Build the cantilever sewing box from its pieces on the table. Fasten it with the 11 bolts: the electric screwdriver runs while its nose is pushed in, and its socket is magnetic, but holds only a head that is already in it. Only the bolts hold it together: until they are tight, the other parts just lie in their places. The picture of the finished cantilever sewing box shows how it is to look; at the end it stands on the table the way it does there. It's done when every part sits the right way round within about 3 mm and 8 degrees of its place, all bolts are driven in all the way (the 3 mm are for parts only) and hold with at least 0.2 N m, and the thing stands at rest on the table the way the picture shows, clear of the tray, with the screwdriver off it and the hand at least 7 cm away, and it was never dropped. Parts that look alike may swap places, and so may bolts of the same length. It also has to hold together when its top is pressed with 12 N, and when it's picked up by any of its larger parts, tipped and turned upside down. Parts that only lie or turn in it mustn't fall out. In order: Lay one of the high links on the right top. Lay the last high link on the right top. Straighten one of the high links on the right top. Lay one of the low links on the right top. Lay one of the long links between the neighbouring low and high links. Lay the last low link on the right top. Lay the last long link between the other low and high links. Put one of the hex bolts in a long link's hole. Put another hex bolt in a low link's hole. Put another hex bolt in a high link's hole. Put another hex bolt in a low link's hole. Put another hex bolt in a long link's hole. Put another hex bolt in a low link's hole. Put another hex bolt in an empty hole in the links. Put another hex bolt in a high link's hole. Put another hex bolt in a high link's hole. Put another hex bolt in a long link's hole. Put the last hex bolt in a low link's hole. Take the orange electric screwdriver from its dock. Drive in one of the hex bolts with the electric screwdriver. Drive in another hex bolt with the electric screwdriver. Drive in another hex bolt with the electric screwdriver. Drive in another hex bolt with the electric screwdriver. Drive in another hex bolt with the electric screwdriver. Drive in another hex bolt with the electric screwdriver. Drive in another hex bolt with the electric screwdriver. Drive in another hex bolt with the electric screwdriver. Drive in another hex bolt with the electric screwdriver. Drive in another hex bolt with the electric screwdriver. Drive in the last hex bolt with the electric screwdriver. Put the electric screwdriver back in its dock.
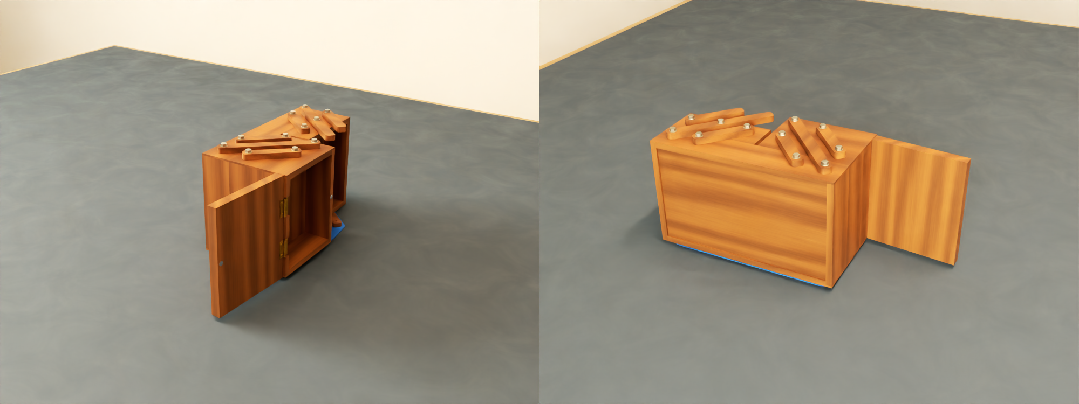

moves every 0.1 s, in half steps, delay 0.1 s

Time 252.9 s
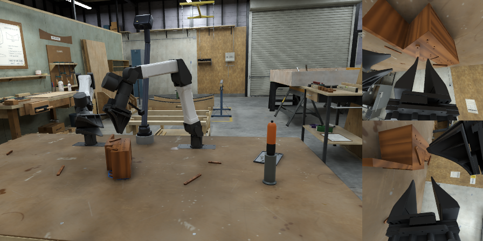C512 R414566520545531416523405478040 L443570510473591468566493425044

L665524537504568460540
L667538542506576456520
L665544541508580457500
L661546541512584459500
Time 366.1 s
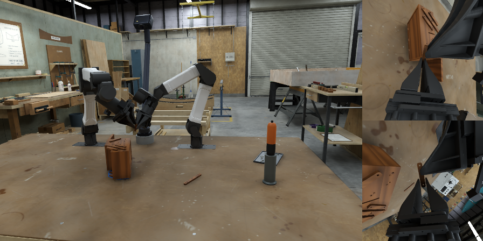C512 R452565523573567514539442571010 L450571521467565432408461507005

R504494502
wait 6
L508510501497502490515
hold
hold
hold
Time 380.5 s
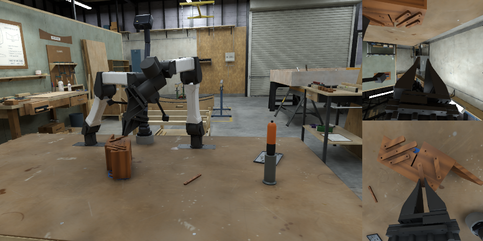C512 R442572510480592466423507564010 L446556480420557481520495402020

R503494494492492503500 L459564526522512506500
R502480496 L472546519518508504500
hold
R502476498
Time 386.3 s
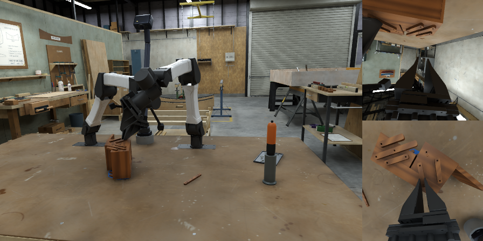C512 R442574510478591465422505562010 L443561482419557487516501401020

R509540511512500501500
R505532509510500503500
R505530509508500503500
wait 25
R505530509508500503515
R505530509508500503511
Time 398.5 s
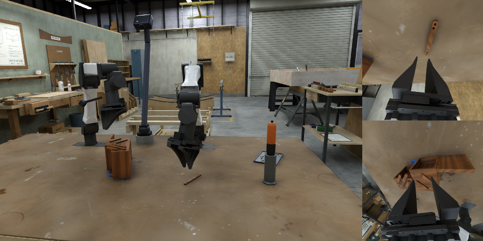C512 R415563513517592464512535593040 L507600471481597483578504437025

R431484508501598408500 L518566504511492491500
R427480509500596410500 L501554506509496495500
R419476511498592415500 L497548512509498495500
R411476512495588423500 L497544514
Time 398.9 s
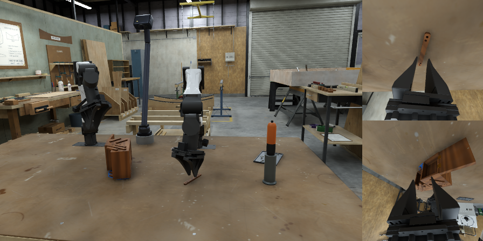C512 R403562514528584454556524579040 L507604471483598486578504438025

R408478514494578435500 L497538512508498497500
R412480514493568447500 L497534510
R431484510494550461500 L497532510
R451488506494536473500 L497530508506498497500
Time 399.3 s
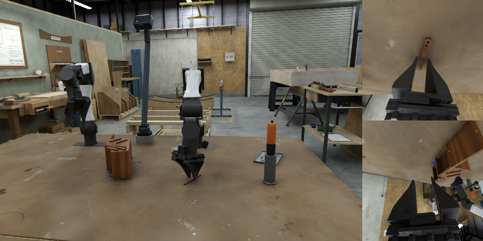C512 R387560517528576441585509552040 L507606472484598487578505438025

R476494504 L497528508
R492496501
hold
L497526508506498499500
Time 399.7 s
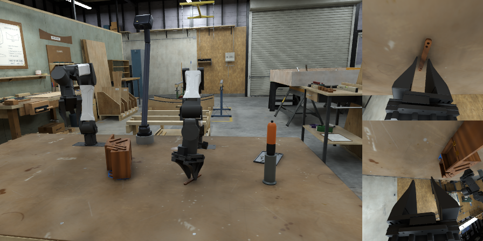C512 R383559517527574439589505545040 L507607472484598487578505438025

R504498500497502494500
hold
R502498500
hold
R502496500
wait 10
L498512502502498498500
L498492496498500500475
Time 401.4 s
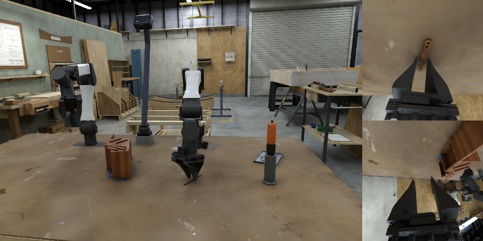C512 R383560517527574439589504545040 L507607472484598487578505438024

L499482492496500502500
hold
hold
L499482492
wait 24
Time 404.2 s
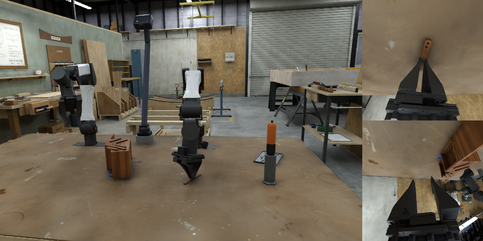C512 R383560517527574439589504545040 L508607472484598487578505438009

hold
R532490503508506479500 L499478492494500501500
R577480509528512454486 L499472490492500501500
R618466507547522430500 L499466488490500501500
R639448495560530413500 L499462488
R642438485571538404500 L495452486488500503500
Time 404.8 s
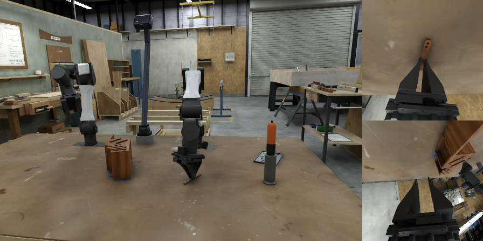C512 R393556516538574445591483539026 L508606472484598487579504438009

R628436482580546401500 L491440485485500507500
R612432478587550402500 L477430486481506510500
R605430478593550402500 L461420488472512516500
R604426482601546407500 L439404490460518522500
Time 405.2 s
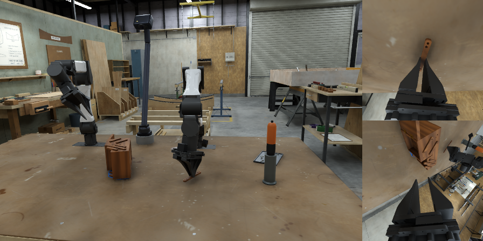C512 R408549510558569457579440511026 L507602471482597483578503438009

R608422486607540412500 L418386496447524527500
R610420488612534416500 L397374510439532532500
R610420488618530421500 L382366519430538538500
R608426486617522429500 L375360527424544541500
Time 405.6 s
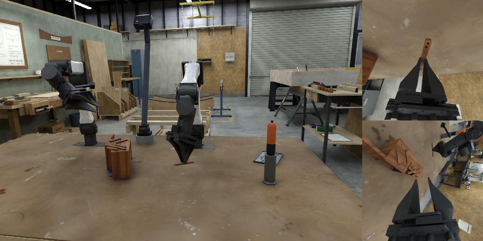C512 R422539505578558475548420465026 L494586474467586462570496429009

R608434482612514438500 L374358534418548545500
R605448478595504451500 L374360540415552546500
R599462475572496461500 L373362546415554548500
R586480482553492471500 L373362550415556548500
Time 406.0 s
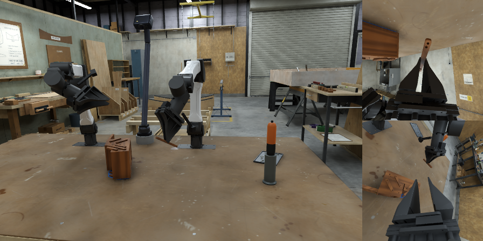C512 R436534501589546492530430435026 L479568482442561445556481420009

R571492491538492479500 L374358557415558546500
R552496501 L378358559418560545500
R531490509515498493500 L382358561420560543500
R519486510504500496500 L390368564428556539500
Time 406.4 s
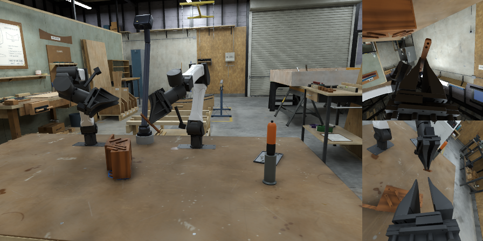C512 R443534501591542499529437428026 L463552491420529448541464416009

R513488509 L396384565440552537500
R509490511 L404396559453546532500
L415400548461540527500
R507488511 L430410538470532521500
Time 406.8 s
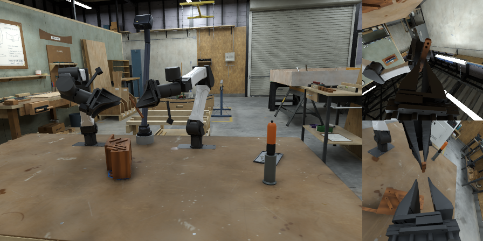C512 R444535501591542500529438427026 L452541498409510460531453418009

L443424527476524518500
L456436518483518512500
L467446513487514511500
L475452510489510509500
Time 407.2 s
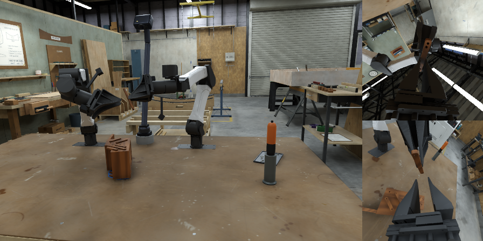C512 R444535501591542500529438427026 L446535501405503468526448419009

L481460508491508507500
hold
hold
L489474505495506506500
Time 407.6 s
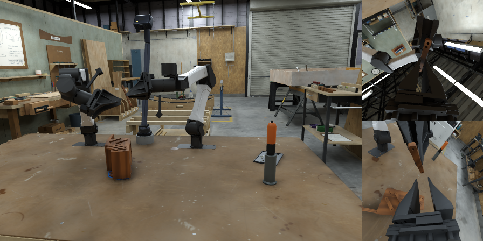C512 R444535501591542500529438427026 L444533502405501470525447419009

L490474503
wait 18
R505482509
R514478503494502497500
R522478500492504495500
R530480501
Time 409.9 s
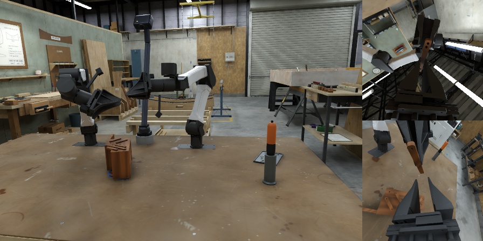C512 R444534500591542499528438427026 L444533502404501471524447419009

R534486505495504493500
R533490511496504496500
R531492513
R525490512496504498500
